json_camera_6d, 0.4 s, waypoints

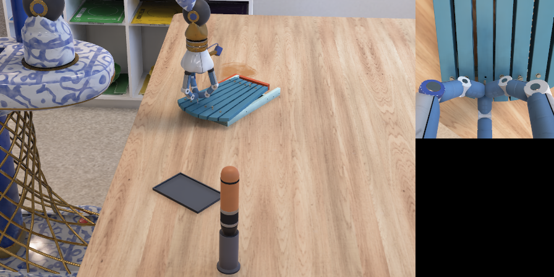R -29 -117 1966, 0 87 49, 32 46 -83, 0, tips 0 -8 132, 7 4 132, -7 4 133. Base. Camera 903, 0 -88 -48
{"arm": {"position": [-0.029, -0.117, 1.966], "rotation": [0.946, -0.161, 0.282, 0.325, 0.460, -0.826], "gripper": 0.000, "thumb": [0.000, -0.008, 0.132], "index": [0.007, 0.004, 0.132], "middle": [-0.007, 0.004, 0.133]}, "base": [0.000, 0.000, 0.000]}

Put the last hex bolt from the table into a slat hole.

{"arm": {"position": [-0.026, -0.114, 1.969], "rotation": [0.946, -0.162, 0.282, 0.325, 0.460, -0.826], "gripper": 0.000, "thumb": [0.000, -0.002, 0.128], "index": [0.002, 0.000, 0.128], "middle": [0.001, -0.001, 0.127]}, "base": [0.000, 0.000, 0.000]}
